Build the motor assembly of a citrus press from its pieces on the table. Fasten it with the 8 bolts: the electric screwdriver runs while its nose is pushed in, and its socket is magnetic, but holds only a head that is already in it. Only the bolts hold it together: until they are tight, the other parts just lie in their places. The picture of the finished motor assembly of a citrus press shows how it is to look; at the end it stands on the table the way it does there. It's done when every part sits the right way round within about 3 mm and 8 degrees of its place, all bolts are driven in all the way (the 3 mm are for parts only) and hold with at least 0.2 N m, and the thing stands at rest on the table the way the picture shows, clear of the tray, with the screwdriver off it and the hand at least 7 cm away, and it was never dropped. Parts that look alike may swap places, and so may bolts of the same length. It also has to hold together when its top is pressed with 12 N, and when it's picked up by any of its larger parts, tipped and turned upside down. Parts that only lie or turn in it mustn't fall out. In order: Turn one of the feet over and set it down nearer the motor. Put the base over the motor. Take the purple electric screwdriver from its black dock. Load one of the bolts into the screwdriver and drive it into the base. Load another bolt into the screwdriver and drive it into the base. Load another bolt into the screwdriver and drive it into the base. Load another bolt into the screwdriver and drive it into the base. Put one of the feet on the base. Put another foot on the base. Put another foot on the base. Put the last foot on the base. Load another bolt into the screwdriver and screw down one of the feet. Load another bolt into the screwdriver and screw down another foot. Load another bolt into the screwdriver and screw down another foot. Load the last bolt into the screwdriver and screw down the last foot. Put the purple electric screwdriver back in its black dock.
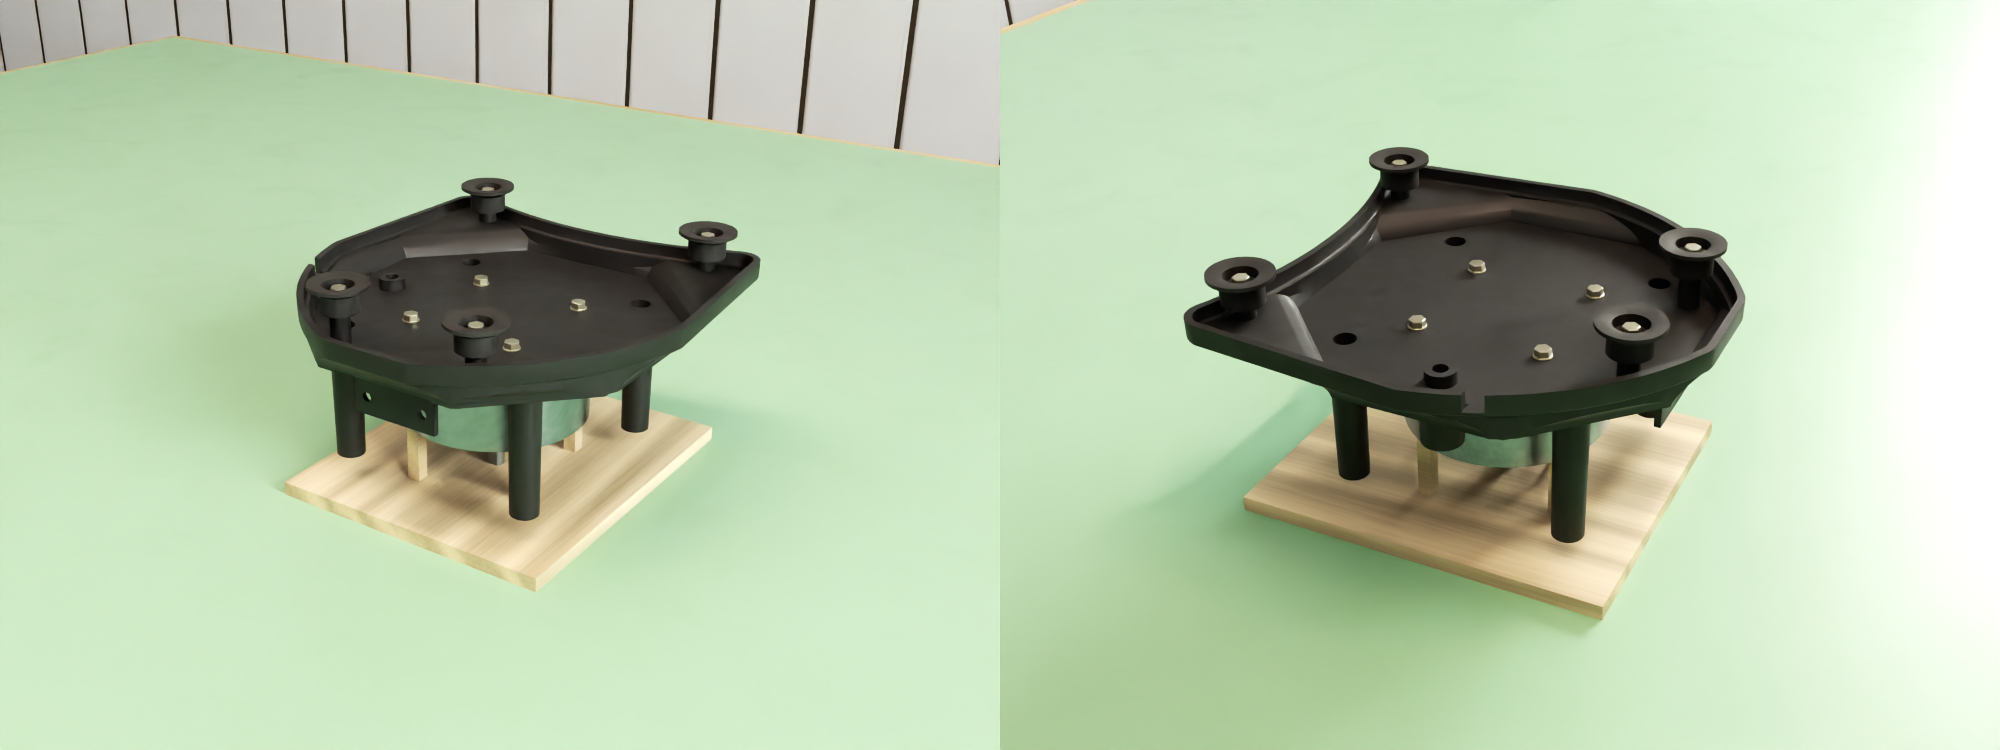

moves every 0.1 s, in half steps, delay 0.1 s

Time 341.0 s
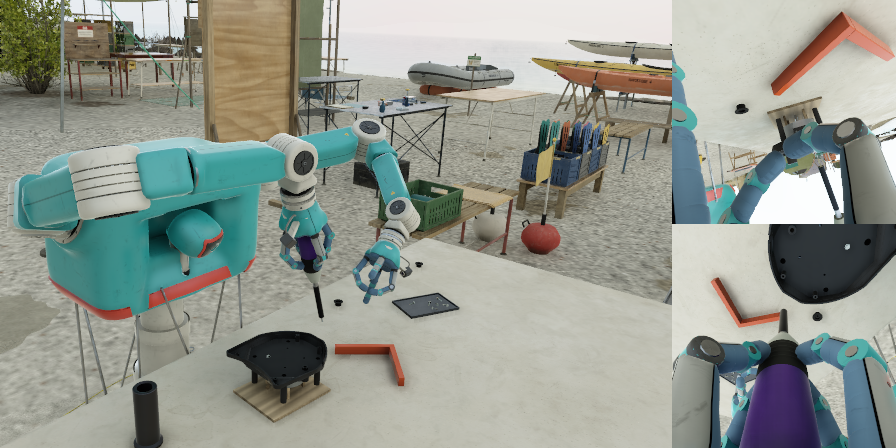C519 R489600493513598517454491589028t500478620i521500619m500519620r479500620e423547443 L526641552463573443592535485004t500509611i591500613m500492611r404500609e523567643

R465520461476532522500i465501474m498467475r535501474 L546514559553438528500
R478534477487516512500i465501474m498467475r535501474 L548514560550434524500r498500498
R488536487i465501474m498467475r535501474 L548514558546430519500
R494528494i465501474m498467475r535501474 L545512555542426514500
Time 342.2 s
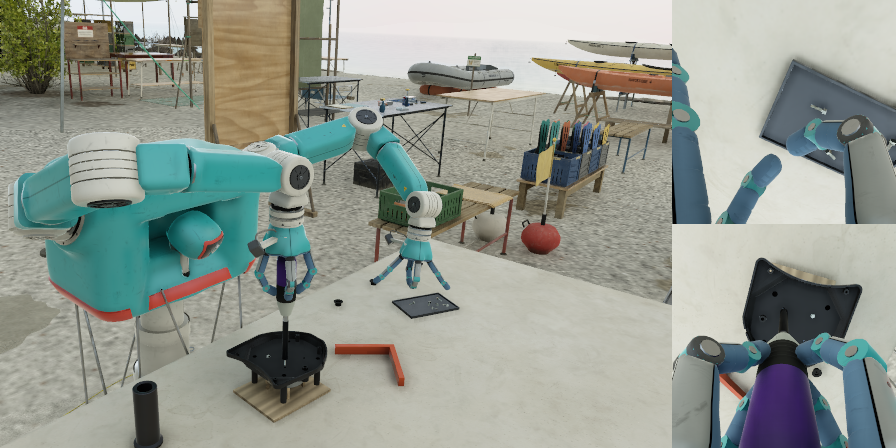C519 R482610484501600500474500597028t500478620i520500619m500519620r479500620e423548442 L556654588493599489480509597011t500512611i590500614m500488611r406500610e522563642

Ri466501474m498467475r535501474 L507532508514460498500e522478451
Ri465501474m498467475r535501474 L503512503506480498500e516452438
Ri465501474m498467475r535501474 L510498512505486494500e509448447
Ri465501474m498467475r535501474 L511494515505488494500
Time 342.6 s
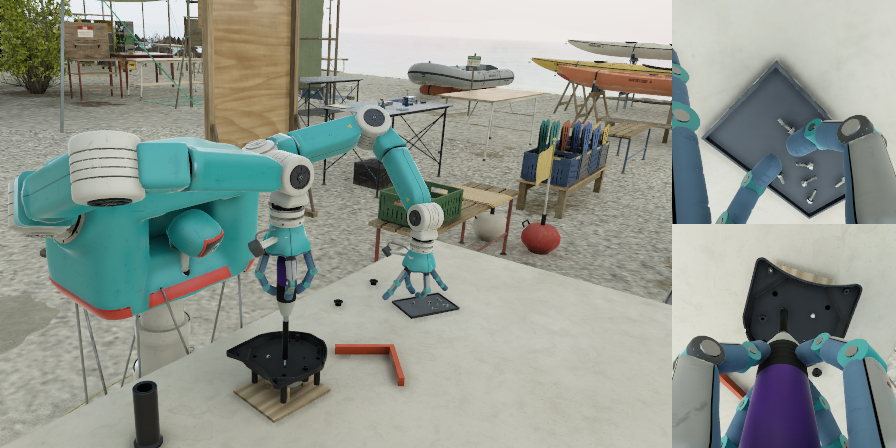C519 R482610484501600500474500597028t500478620i520500619m500519620r479500620e423548442 L559660591498600497454501589011t500512611i590500614m500488611r405500610e525555631

Ri466501474m498467475r535501474 L506500513502490499500e503492484
Ri466501474m498467475r535501474 L503504510
Ri465501474m498467475r535501474
Ri465501474m498467475r535501474
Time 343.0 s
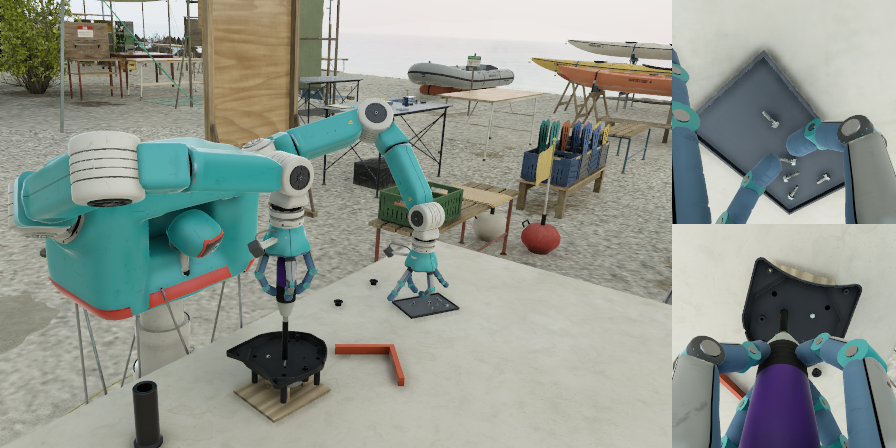C519 R482610484501600500474500597028t500478620i520500619m500519620r479500620e423548442 L561661593499600499449500586011t500512611i590500614m500488611r405500610e526554629

Ri466501474m498467475r535501474 L498496501
Ri466501474m498467475r535501474
Ri466501474m498467475r535501474
R498494501i465501474m498467475r535501474
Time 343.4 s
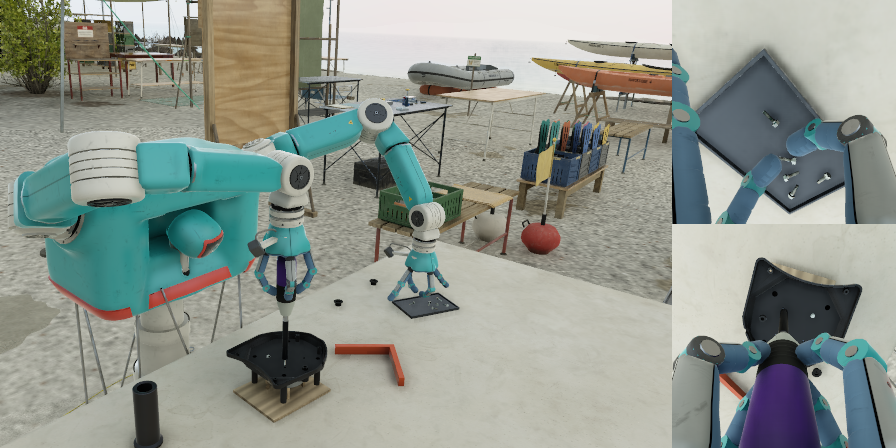C519 R482610484501600500474500597028t500478620i520500619m500519620r479500620e423548442 L561661593499600499449500586011t500512611i590500614m500488611r405500610e526554629

Ri465501474m498467475r535501474
Ri466501474m498467475r535501474
Ri466501474m498467475r535501474
Ri466501474m498467475r535501474
Ri466501474m498467475r535501474
Ri466501474m498467475r535501474
Ri466501474m498467475r535501474
Ri466501474m498467475r535501474
Ri466501474m498467475r535501474
Ri466501474m498467475r535501474
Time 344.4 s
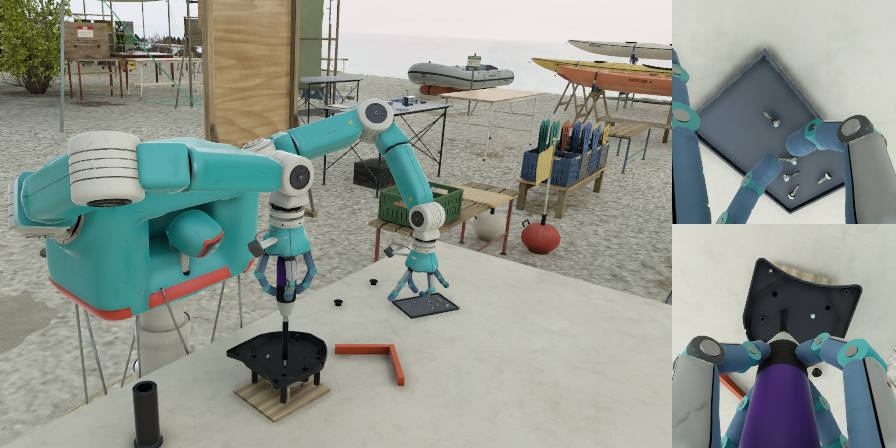C519 R482610484501600500474500597028t500478620i520500619m500519620r479500620e423548442 L561661593499600499449500586011t500512611i590500614m500488611r405500610e526554629

Ri466501474m498467475r535501474
Ri466501474m498467475r535501474
Ri466501474m498467475r535501474
Ri466501474m498467475r535501474
Ri466501474m498467475r535501474
Ri466501474m498467475r535501474
Ri466501474m498467475r535501474
Ri466501474m498467475r535501474
Ri466501474m498467475r535501474
Ri466501474m498467475r535501474
Ri466501474m498467475r535501474
Ri466501474m498467475r535501474
Ri466501474m498467475
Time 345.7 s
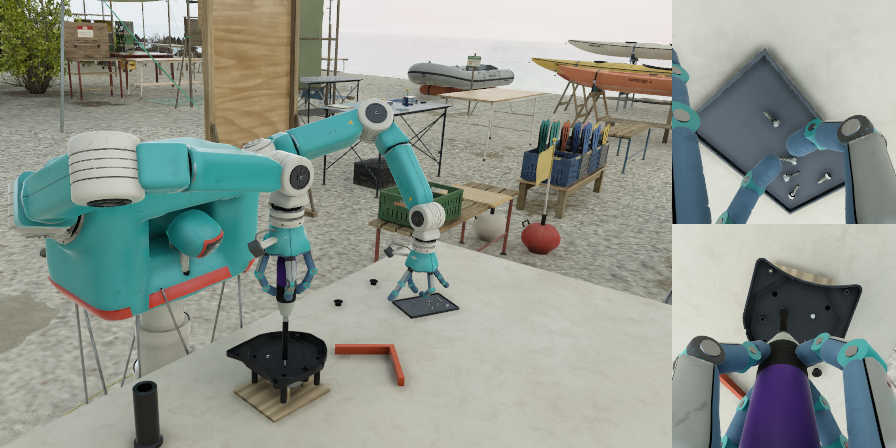C519 R482610484501600500474500597028t500478620i520500619m500519620r479500620e423548442 L561661593499600499449500586011t500512611i590500614m500488611r405500610e526554629

Ri466501474m498467475
Ri466501474m498467475
Ri466501474m498467475
Ri466501474m498467475
Ri466501474m498467475
Ri466501474m498467475
Ri466501474m498467475
Ri466501474m498467475
Ri466501474m498467475
Ri466501474m498467475
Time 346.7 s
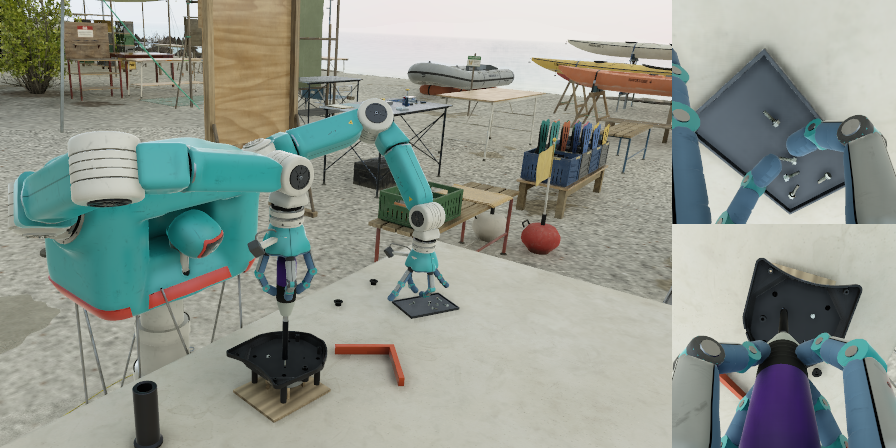C519 R482610484501600500474500597028t500478620i520500619m500519620r479500620e423548442 L561661593499600499449500586011t500512611i590500614m500488611r405500610e526554629

Rm498467475
Rm498467475
Rm498467475
Rm498467475
Rm498467475r535501473
Rm498467475r535501473
Rm498467475
Rm498467475
Rm498467475
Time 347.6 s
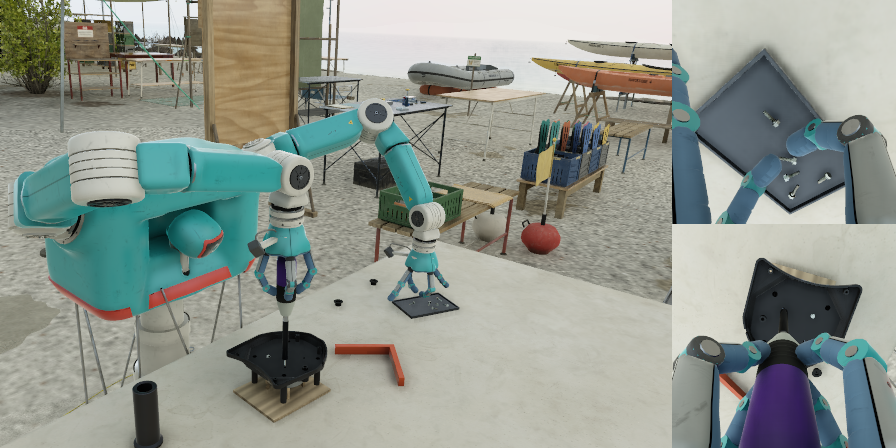C519 R482610484501600500474500597028t500478620i520500619m500519620r479500620e423548442 L561661593499600499449500586011t500512611i590500614m500488611r405500610e526554629

Rm498467475
Rm498467475
Rm498467475
Rm498467475
Rm498467475
Rm498467475
Rm498467475
Rm498467475
Rm498467475
Rm498467475
R498496501m498467475
R498498501m498467475
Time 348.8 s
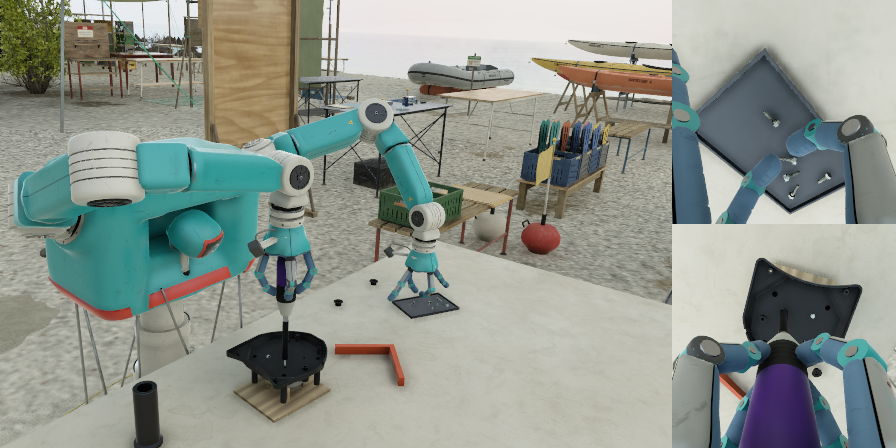C519 R482610484501600500474500597028t500478620i520500619m500519620r479500620e423548442 L561661593499600499449500586011t500512611i590500614m500488611r405500610e526554629

R498498501m498467475
R498498501m498467475
R498500501m498467475
R499500503m498467475
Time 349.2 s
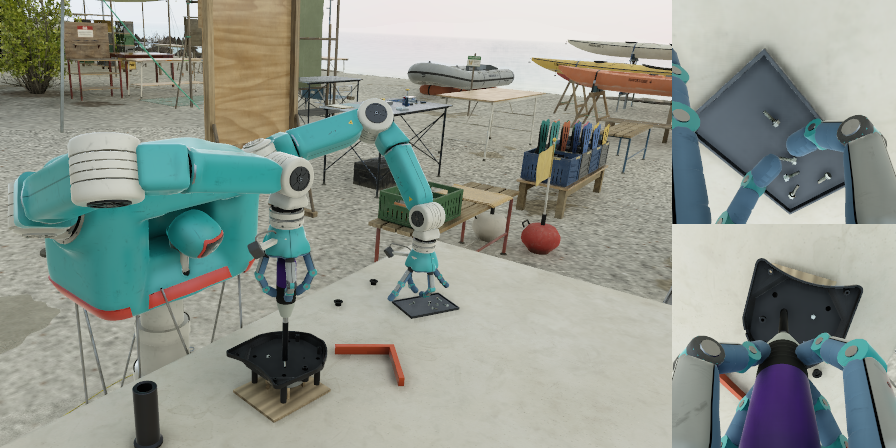C519 R482611484501600500474500597028t500478620i520500619m500519620r479500620e423548442 L561661593499600499449500586011t500512611i590500614m500488611r405500610e526554629

R499498503m498467475
R499498503m498467475
Rm498467475
Rm498467475
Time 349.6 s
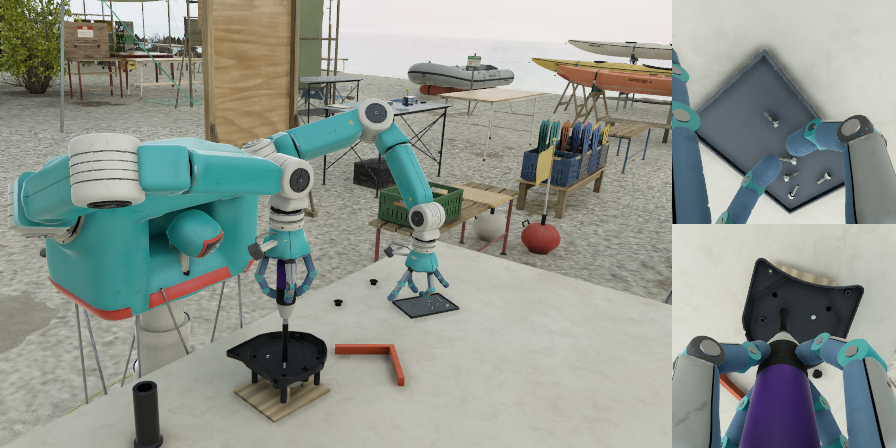C519 R482611484501600500474500597028t500478620i520500619m500519619r479500620e423548442 L561661593499600499449500586011t500512611i590500614m500488611r405500610e526554629

Rm498467475
Rm498467475
Rm498467475
Rm498467475
Rm498467475
Rm498467475
Rm498467475
Rm498467475
Rm498467475
Rm498467475
Rm498467475
Rm498467475
Rm498467475
Rm498467475
Rm498467475
Rm498467475
Rm498467475
Rm498467475
Rm498467475
Rm498467475
Rm498467475
Rm498467475
Rm498467474
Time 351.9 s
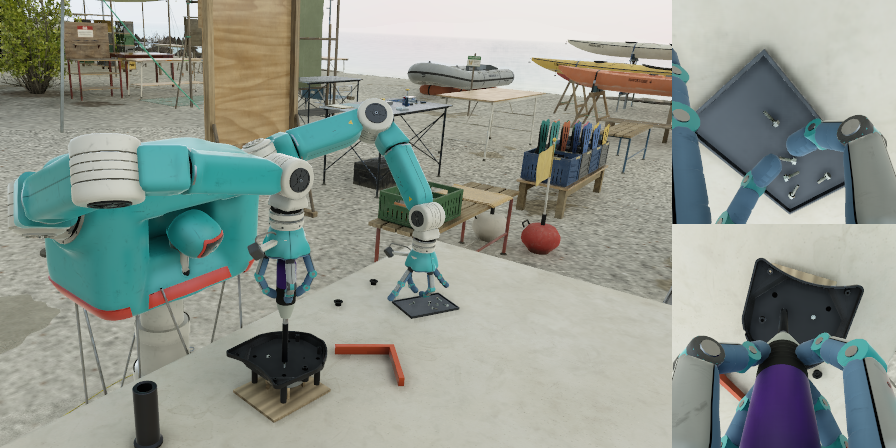C519 R482611484501600500474500597028t500478620i520500619m500519619r479500620e423548442 L561661593499600499449500586011t500512611i590500614m500488611r405500610e526554629

Rm498467474
Rm498467475
Rm498467475
Rm498467475
Rm498467475
Rm498467475
Rm498467475
Rm498467474
Rm498467474
Rm498467475
Rm498467475
Rm498467475
Rm498467474
Rm498467474
Rm498467475
Rm498467475
Rm498467474
Rm498467474
Rm498467474
Rm498467475
Rm498467475
Rm498467474
Rm498467474
Rm498467474
Rm498467475
Rm498467475
Rm498467474
Rm498467474
Rm498467474
Rm498467474
Rm498467474
Rm498467474
Rm498467474
Rm498467474
R498492501m498467474
R500490500m498467474
Rm498467475
Rm498467475
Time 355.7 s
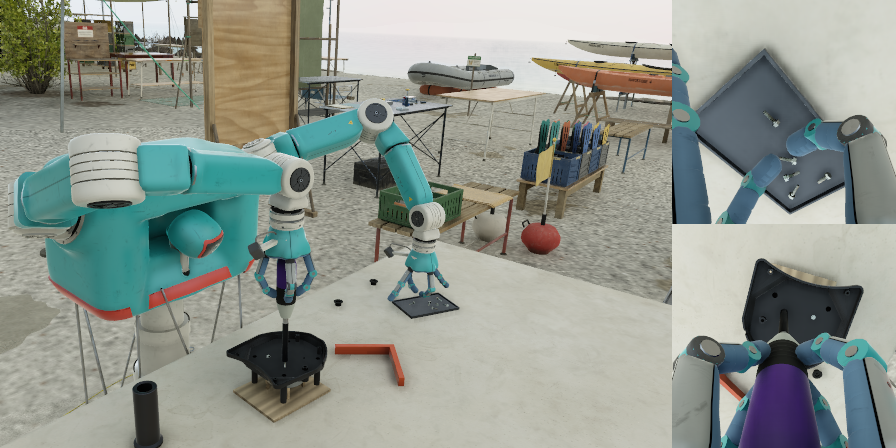C519 R482611484501600500474500597028t500478620i520500619m500519619r479500620e423548442 L561661593499600499449500586011t500512611i590500614m500488611r405500610e526554629

R498494501m498467474
R498496501m498467474
R498498501m498467474
R498498501m498467475
R499498503m498467475
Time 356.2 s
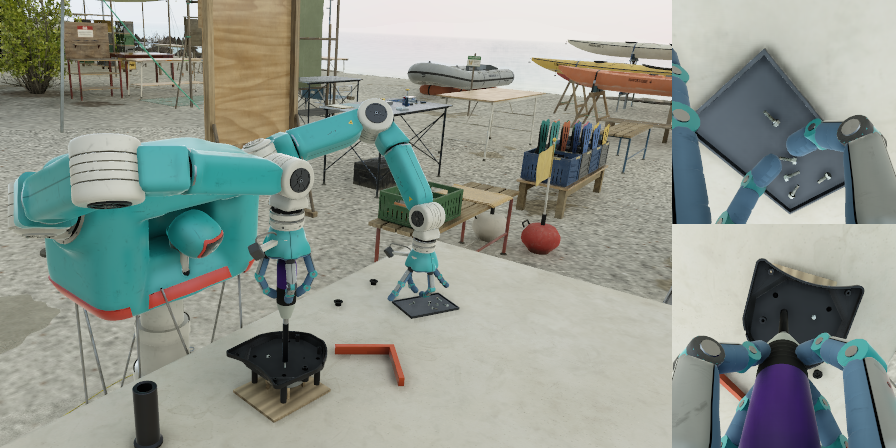C519 R482611484501600500474500597028t500478620i520500619m500519619r479500620e423548442 L561661593499600499449500586011t500512611i590500614m500488611r405500610e526554629

R499498503m498467474
Rm498467474
Rm498467474
Rm498467475
Rm498467475
R498494501m498467474
Rm498467474
Rm498467474
Rm498467475
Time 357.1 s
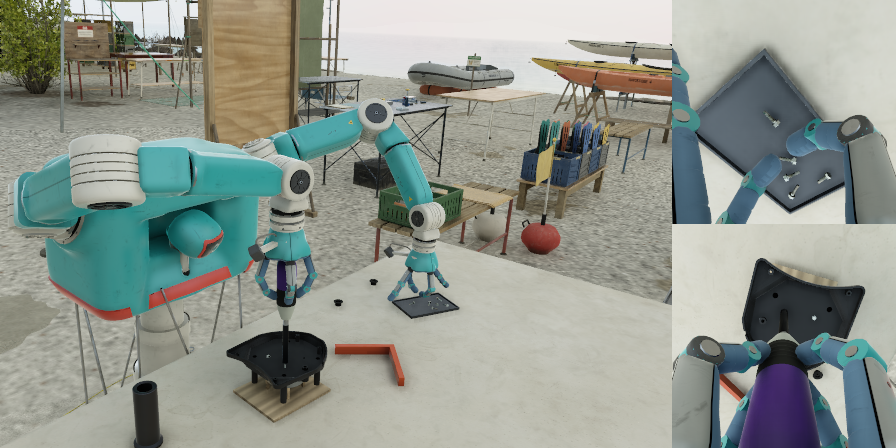C519 R482612484501600500474500597028t500478620i520500619m500519619r479500620e423549442 L561661593499600499449500586011t500512611i590500614m500488611r405500610e526554629

Rm498467475
R498498501m498467474
R496504501m498467474
R497506503m498467474
R499504503m498467475
R498506501m498467475
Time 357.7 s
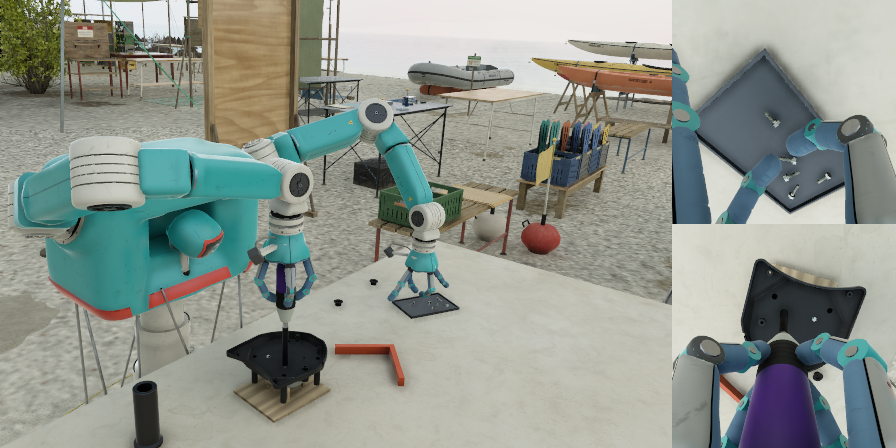C519 R482613484501600500474500597028t500478620i520500619m500519619r479500620e423549442 L561661593499600499449500586011t500512611i590500614m500488611r405500610e526554629

R498506501m498467474
Rm498467474
Rm498467474
R498504501m498467475
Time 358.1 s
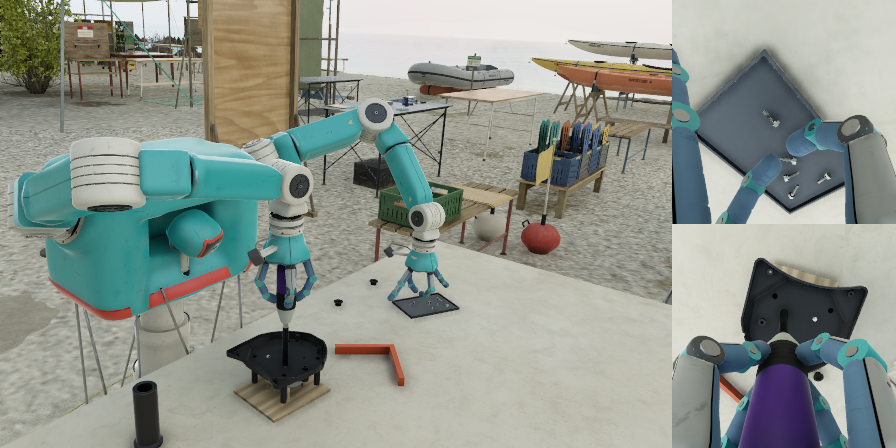C519 R482614484501600500474500597028t500478620i520500619m500519619r479500620e423549442 L561661593499600499449500586011t500512611i590500614m500488611r405500610e526554629

Rm498467475
Rm498467475
R498504501m498467475
Rm498467475
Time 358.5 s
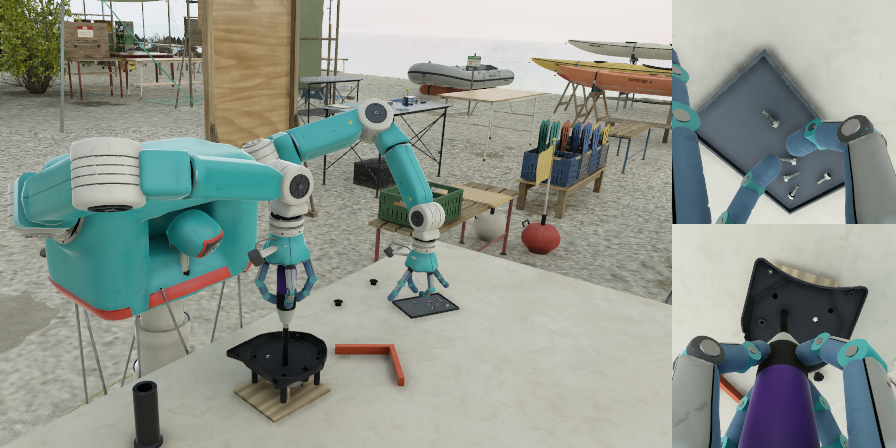C519 R482614484501600500474500597028t500478620i520500619m500519619r479500620e423550442 L561661593499600499449500586011t500512611i590500614m500488611r405500610e526554629

Rm498467475
R498504501m498467475
Rm498467475
R498506501m498467475
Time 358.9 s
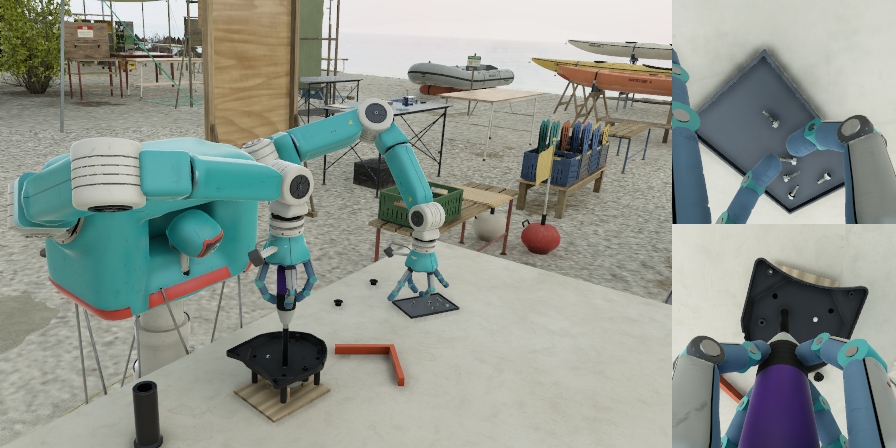C519 R482614484501600500474500597028t500478620i520500619m500519619r479500620e423550442 L561661593499600499449500586011t500512611i590500614m500488611r405500610e526554629

Rm498467475
Rm498467475
Rm498467475
Ri466499475m498467475
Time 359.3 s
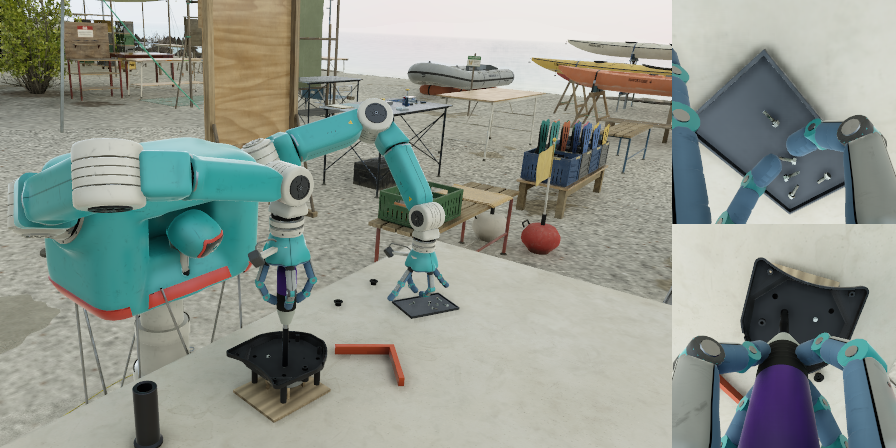C519 R482614484501600500474500597028t500478620i520500619m500519619r479500620e423550442 L561661593499600499449500586011t500512611i590500614m500488611r405500610e526554629

Ri466499475m498467475r535499473
Ri466499475m498467475r535499473
Ri466499475m498467475r535499473
R498506501i466499475m498467475r535499473
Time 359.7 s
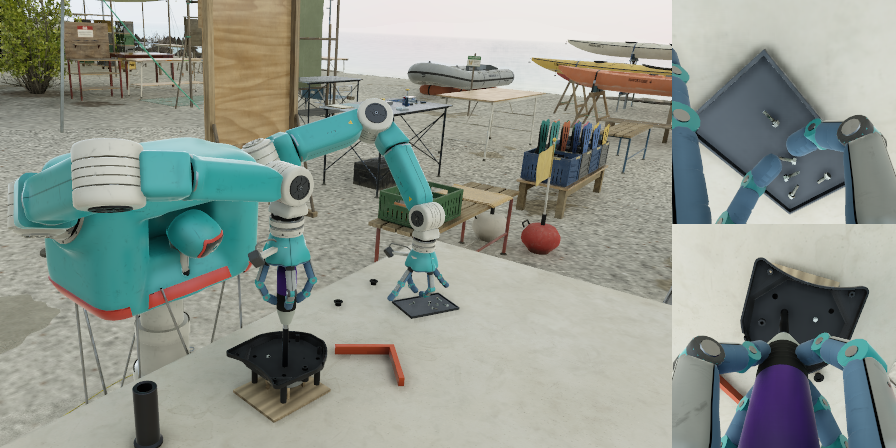C519 R482614484501600500474500597028t500478620i520500619m500519619r479500620e423550442 L561661593499600499449500586011t500512611i590500614m500488611r405500610e526554629

Ri466499475m498467475r535499473
Ri466499475m498467475r535499473
Ri466499475m498467475r535499473
Ri466499475m498467475r535499473
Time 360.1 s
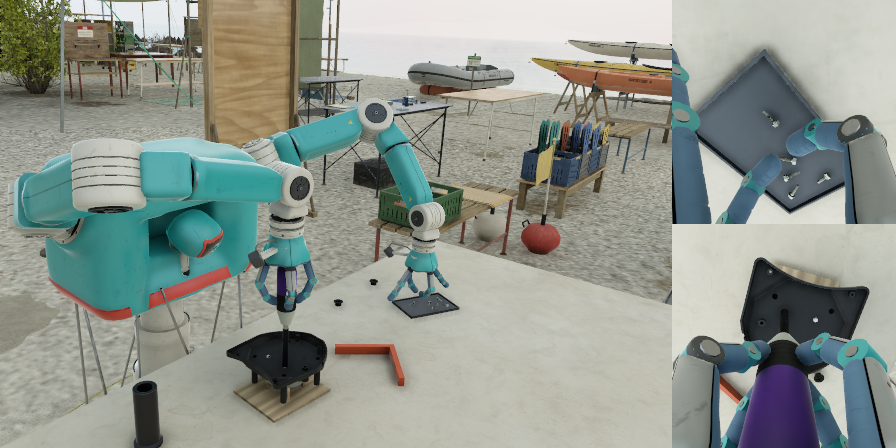C519 R482615484501600500474500597028t500478620i520500619m500519619r479500620e424550442 L561661593499600499449500586011t500512611i590500614m500488611r405500610e526554629

Ri466499475m498467475r535499473
Ri466499475m498467475r535499473
Ri466499475m498467475r535499473
Ri466499475m498467475r535499473
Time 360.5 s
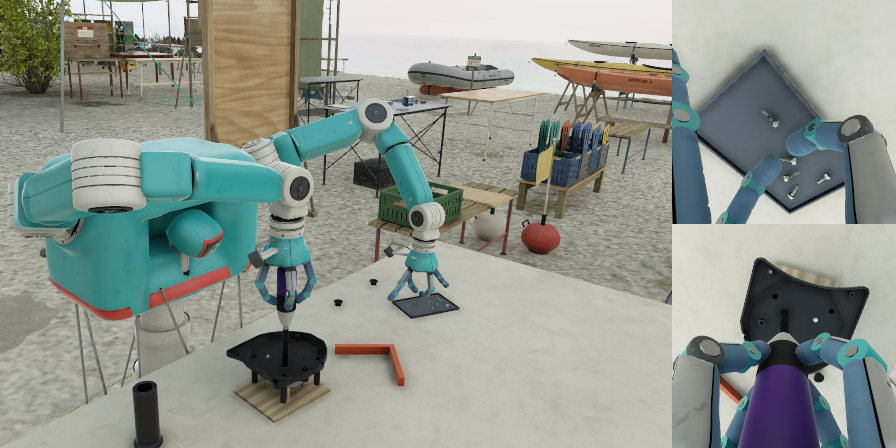C519 R482615484501600500474500597028t500478620i520500619m500519619r479500620e424550442 L561661593499600499449500586011t500512611i590500614m500488611r405500610e526554629

R498506501i466499475m498467475r535499473
Ri466499475m498467475r535499473
R496504501i466499475m498467475r535499473
Ri466499475m498467475r535499473
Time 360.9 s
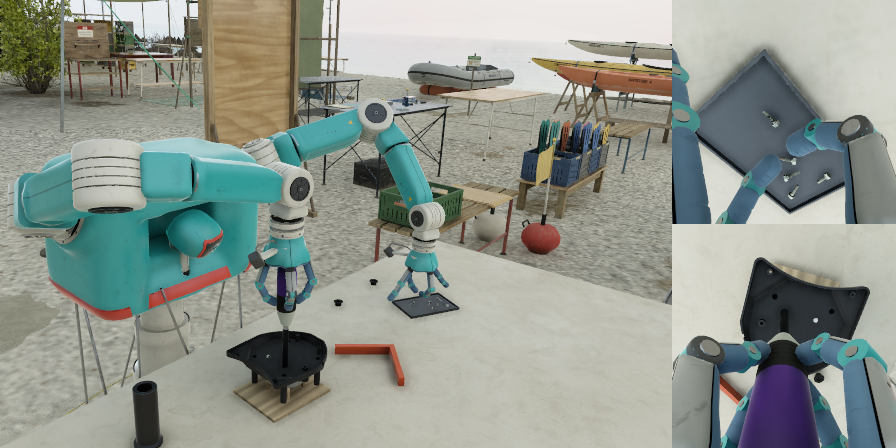C519 R482615484501600500474500597028t500478620i520500619m500519619r479500620e424550442 L561661593499600499449500586011t500512611i590500614m500488611r405500610e526554629

R498504501i466499475m498467475r535499473
Ri466499475m498467475r535499473
Ri466499475m498467475r535499473
Ri466499475m498467475r535499473
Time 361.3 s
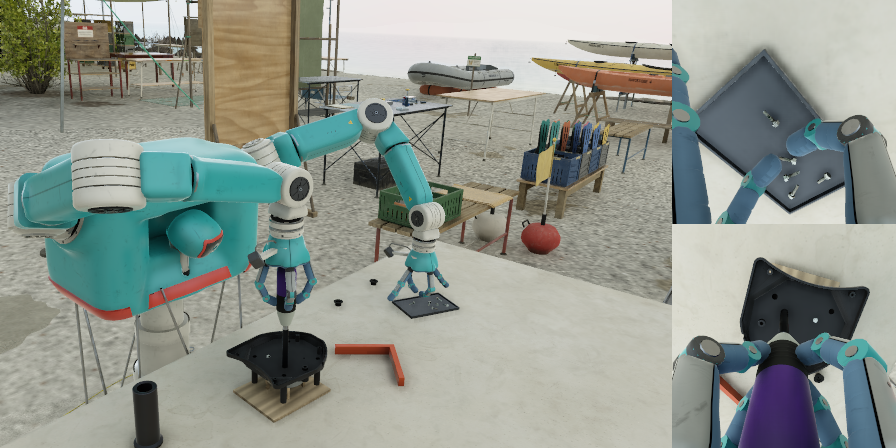C519 R482615484501600500474500597028t500478620i520500619m500519619r479500620e424550442 L561661593499600499449500586011t500512611i590500614m500488611r405500610e526554629

R497506499i466499475m498467475r535499473
Ri466499475m498467475r535499473
R498504501i466499475m498467475r535499473
Ri466499475m498467475r535499473
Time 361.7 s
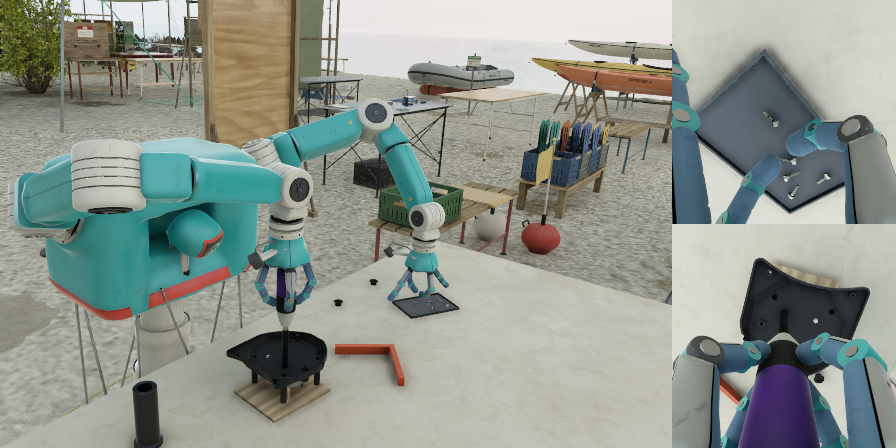C519 R482615484501600500474500597028t500478620i520500619m500519619r479500620e423550442 L561661593499600499449500586011t500512611i590500614m500488611r405500610e526554629

R498504501i466499475m498467475r535499473
Ri466499475m498467475r535499473
Ri466499475m498467475r535499473
Ri466499475m498467475r535499473
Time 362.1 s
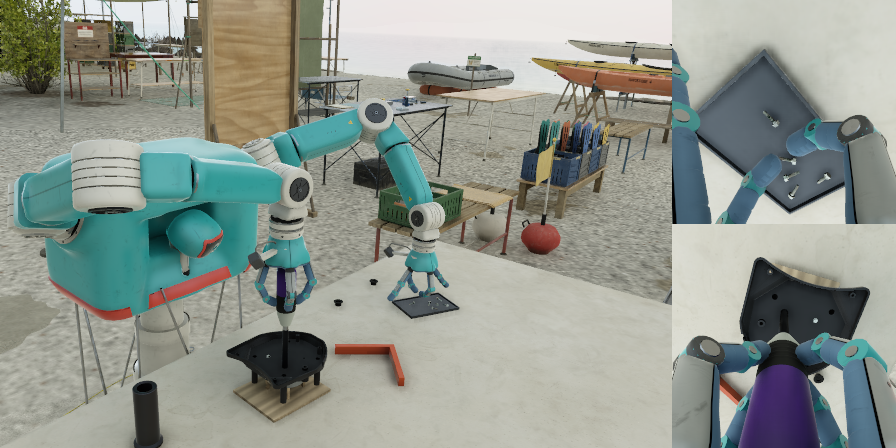C519 R482615484501600500474500597028t500478620i520500619m500519619r479500620e424550442 L561661593499600499449500586011t500512611i590500614m500488611r405500610e526554629

R498506501i466499475m498467475r535499473
Ri466499475m498467475r535499473
Ri466499475m498467475r535499473
Ri466499475m498467475r535499473
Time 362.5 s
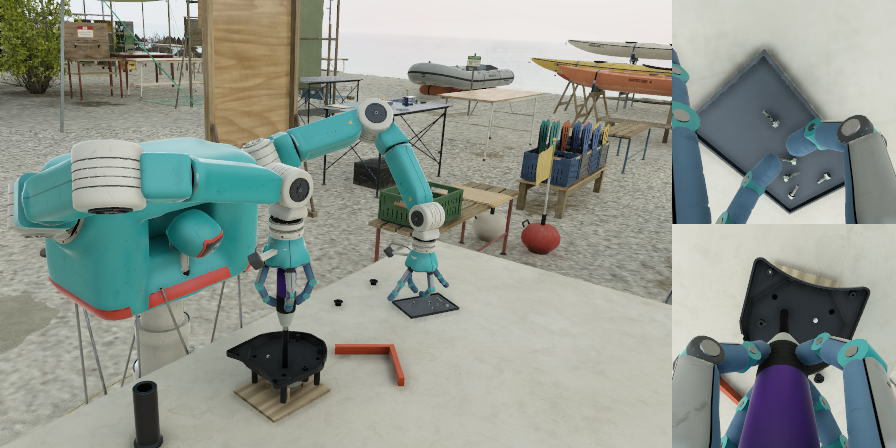C519 R482615484501600500474500597028t500478620i520500619m500519619r479500620e424550442 L561661593499600499449500586011t500512611i590500614m500488611r405500610e526554629

Ri466499475m498467475r535499473
Ri466499475m498467475r535499473
Ri466499475m498467475r535499473
Ri466499475m498467475r535499473
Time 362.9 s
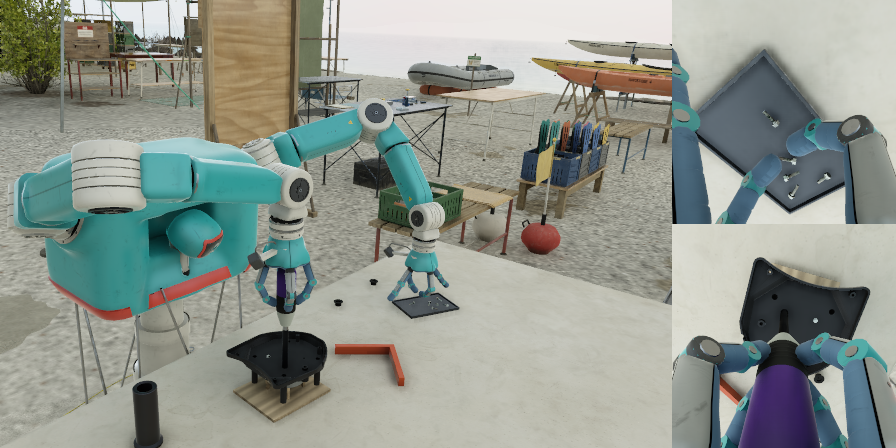C519 R482615484501600500474500597028t500478620i520500619m500519619r479500620e424550442 L561661593499600499449500586011t500512611i590500614m500488611r405500610e526554629

Ri466499475m498467475r535499473
Ri466499475m498467475r535499473
Ri466499475m498467475r535499473
Ri466499475m498467475r535499473e508560479
Ri466499475m498467475r535499473
Ri466499475m498468475r535499473
Ri466499475m498467475r535499473
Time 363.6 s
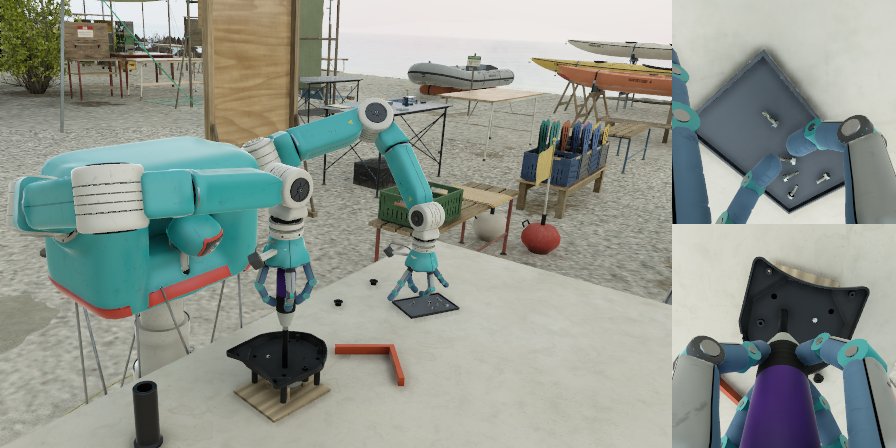C519 R482615484501600500474500597028t500478620i520500619m500519619r479500620e425557439 L561661593499600499449500586011t500512611i590500614m500488611r405500610e526554628

Ri466499475m498467475r535499472
R497504499i466499475m498468475r535499472
Ri466499475m498468475r535499473
Ri466499475m498468475r535499473
